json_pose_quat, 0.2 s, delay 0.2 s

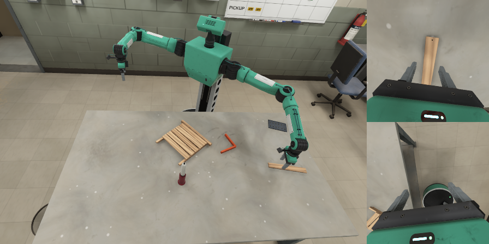R 559 -438 252, 0 0 -100, -69 -73 0, 106. L 374 863 61, -1 -1 -100, -90 -43 1, 60. Base. Camera 1363 660 1127, -58 -36 -73, -59 80 8
{"right": {"position": [0.559, -0.438, 0.252], "rotation": [0.001, 0.929, -0.370, 0.000], "gripper": 0.106}, "left": {"position": [0.374, 0.863, 0.061], "rotation": [0.005, 0.846, -0.533, -0.001], "gripper": 0.060}, "base": [0.000, 0.000, 0.000]}

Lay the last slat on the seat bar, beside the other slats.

{"right": {"position": [0.558, -0.440, 0.253], "rotation": [0.002, 0.929, -0.371, -0.002]}, "left": {"position": [0.367, 0.870, 0.035], "rotation": [0.003, 0.861, -0.509, -0.001]}}
